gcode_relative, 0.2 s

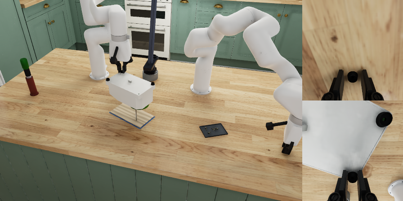R 314 -63 225, 0 0 -100, 1 -100 0, 16. L 468 739 27, 0 0 -100, -98 18 0, 30. Camera 1362 370 815, -79 -21 -58, -26 97 0

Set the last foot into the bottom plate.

T1 G91 G1 X0.0 Y0.0 Z0.0 A0.0 B0.0 C0.0 S13.7
T2 G91 G1 X0.1 Y0.0 Z0.0 A0.0 B0.0 C0.0 S13.8
